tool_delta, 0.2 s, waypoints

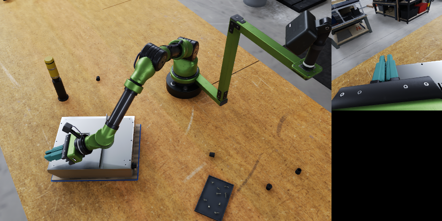R -407 890 569, -92 38 -6, -6 1 100, 6. Camera 997, 0 75 66, 100 1 0

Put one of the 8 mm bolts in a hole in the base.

R493501508500501498494
